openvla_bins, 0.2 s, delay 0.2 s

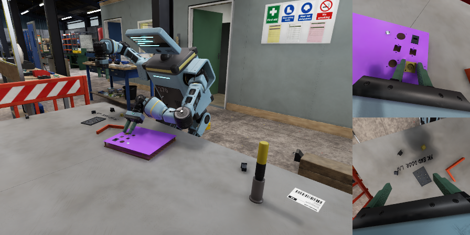R -539 -303 1579, 0 95 32, 70 23 -68, 110. L -284 80 1242, -36 85 -38, -87 -15 46, 31. Base. Camera 523, 0 -95 -32

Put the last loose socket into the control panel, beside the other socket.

128 128 128 128 128 128 255 128 122 128 128 128 128 72 128 128 128
